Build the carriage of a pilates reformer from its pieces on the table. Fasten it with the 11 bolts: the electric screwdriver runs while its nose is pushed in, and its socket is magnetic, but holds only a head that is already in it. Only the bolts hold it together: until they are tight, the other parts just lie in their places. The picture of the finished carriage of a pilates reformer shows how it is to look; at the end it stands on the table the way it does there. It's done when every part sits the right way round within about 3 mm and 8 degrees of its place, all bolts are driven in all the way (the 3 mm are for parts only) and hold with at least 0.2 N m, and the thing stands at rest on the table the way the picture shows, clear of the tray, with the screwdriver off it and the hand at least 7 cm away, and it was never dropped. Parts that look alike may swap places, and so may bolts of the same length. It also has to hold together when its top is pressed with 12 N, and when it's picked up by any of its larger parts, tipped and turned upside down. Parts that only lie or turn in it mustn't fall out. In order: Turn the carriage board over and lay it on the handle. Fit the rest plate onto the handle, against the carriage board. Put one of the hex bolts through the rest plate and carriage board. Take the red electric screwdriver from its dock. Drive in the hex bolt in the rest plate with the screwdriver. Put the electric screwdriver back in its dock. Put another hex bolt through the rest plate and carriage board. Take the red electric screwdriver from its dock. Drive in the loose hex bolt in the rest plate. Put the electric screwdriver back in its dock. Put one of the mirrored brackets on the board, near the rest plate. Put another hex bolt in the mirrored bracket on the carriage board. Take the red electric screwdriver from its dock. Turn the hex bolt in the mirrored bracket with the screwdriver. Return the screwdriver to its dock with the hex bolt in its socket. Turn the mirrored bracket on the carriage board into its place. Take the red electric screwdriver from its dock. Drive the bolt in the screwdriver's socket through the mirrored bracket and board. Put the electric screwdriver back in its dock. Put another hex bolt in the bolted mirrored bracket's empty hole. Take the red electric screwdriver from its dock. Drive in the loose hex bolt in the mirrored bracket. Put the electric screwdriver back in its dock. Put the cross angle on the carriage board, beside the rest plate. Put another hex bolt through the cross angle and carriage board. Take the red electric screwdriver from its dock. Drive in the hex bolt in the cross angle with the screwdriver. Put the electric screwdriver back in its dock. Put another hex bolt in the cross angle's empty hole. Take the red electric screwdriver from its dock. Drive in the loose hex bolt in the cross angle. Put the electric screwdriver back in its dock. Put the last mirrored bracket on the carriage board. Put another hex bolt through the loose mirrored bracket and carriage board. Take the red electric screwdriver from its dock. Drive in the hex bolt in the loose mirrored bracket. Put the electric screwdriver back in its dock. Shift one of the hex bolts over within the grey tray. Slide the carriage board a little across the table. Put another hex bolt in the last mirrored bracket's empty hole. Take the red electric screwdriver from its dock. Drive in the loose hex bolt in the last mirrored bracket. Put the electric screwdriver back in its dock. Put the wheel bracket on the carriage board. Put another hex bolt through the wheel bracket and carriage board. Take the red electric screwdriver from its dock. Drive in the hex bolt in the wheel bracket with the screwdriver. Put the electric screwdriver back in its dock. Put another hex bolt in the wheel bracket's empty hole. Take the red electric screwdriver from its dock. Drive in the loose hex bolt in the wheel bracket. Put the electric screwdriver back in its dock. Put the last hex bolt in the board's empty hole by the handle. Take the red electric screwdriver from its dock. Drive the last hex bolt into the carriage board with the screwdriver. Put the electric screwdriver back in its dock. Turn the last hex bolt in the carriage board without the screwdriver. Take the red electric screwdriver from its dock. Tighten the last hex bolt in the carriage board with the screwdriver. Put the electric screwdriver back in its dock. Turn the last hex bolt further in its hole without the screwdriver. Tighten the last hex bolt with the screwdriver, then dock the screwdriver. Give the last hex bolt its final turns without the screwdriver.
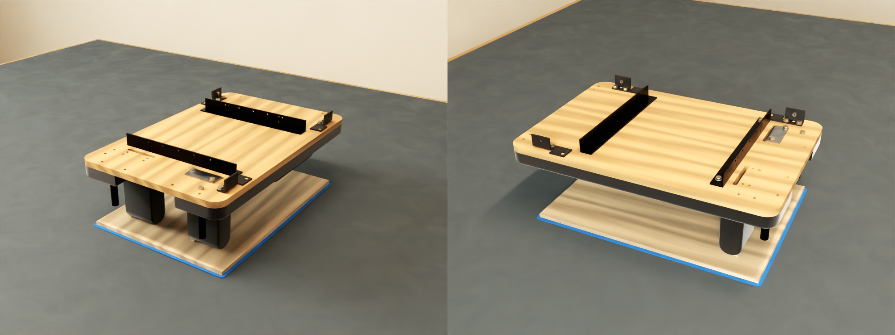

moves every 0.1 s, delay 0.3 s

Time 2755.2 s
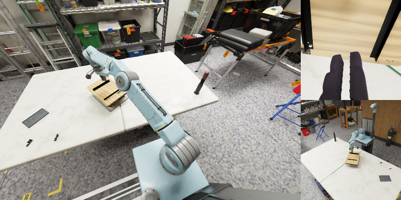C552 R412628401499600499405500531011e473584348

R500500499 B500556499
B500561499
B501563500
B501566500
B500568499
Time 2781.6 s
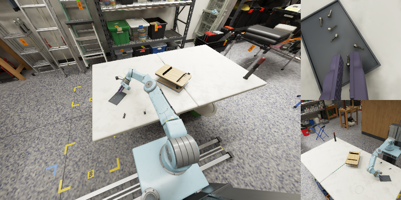C552 R430667409439557445433500574011e506620371

hold
hold
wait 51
R501501499500501500500
R502502498
R502502498500502500500
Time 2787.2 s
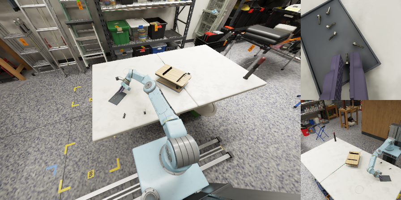C552 R431668409439557445433500574011e505621371

R501502499500502500500
R501503500
R500505500
R500505500
hold
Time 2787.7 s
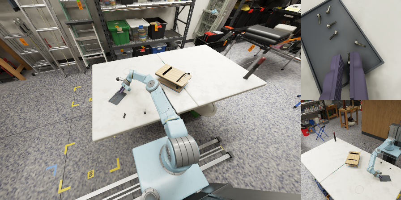C552 R431669409437557447435499576011e510620372

R500502500
R500502500
hold
R500501500
R500502500
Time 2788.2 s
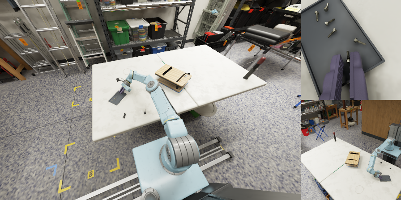C552 R431671409437557447435499576011e509621372

hold
R500502500
hold
R500502500
R500500500
